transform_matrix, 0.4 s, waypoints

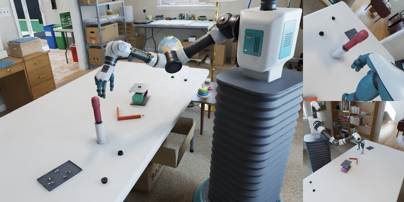R 566 -472 196, 2 -13 -99, 86 50 -5, 64, tips 15 7 125, 23 87 125, 6 86 125, -10 40 66, -22 39 59. Base. Camera 1040 605 682, -51 -74 -43, -81 58 -4
matrix: -0.504 0.864 0.016 0.566 0.856 0.501 -0.126 -0.472 -0.117 -0.049 -0.992 0.196; gripper: 0.064; thumb: 0.015 0.007 0.125; index: 0.023 0.087 0.125; middle: 0.006 0.086 0.125; ring: -0.010 0.040 0.066; little: -0.022 0.039 0.059
base: 0.000 0.000 0.000

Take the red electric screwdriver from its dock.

matrix: -0.073 0.995 0.063 0.660 0.997 0.073 0.012 -0.387 0.007 0.064 -0.998 0.274; gripper: 0.065; thumb: 0.015 0.008 0.124; middle: 0.006 0.087 0.125; ring: -0.010 0.040 0.065; little: -0.021 0.040 0.060
